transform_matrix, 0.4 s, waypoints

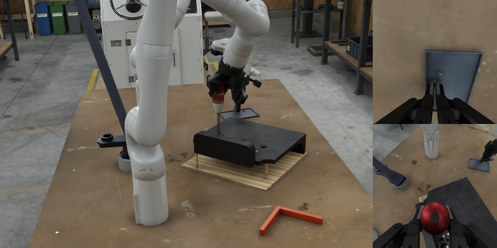R 293 -57 277, -27 50 -82, 88 47 0, 37. L 431 430 29, -11 -3 -99, 25 -97 0, 2. Camera 100 -1606 814, 5 92 -38, 100 -7 -4
right matrix: -0.387 0.881 -0.272 0.293 0.725 0.473 0.502 -0.057 0.570 -0.003 -0.821 0.277; gripper: 0.037
left matrix: 0.961 0.251 -0.113 0.431 0.249 -0.968 -0.030 0.430 -0.117 0.001 -0.993 0.029; gripper: 0.002

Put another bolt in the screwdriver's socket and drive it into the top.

right matrix: -0.387 0.881 -0.272 0.294 0.724 0.473 0.502 -0.057 0.571 -0.003 -0.821 0.283; gripper: 0.027
left matrix: 0.961 0.252 -0.116 0.431 0.250 -0.968 -0.030 0.430 -0.120 0.000 -0.993 0.032; gripper: 0.001
